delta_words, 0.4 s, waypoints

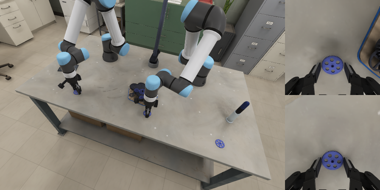R -431 775 702, 0 100 0, -74 0 67, 57. L 92 773 535, 0 100 0, 13 0 99, 60. Camera 796, 6 75 66, 100 -7 0

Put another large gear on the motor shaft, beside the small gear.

R down 1 tipaway 0 close 3 L right 0 tipaway 0
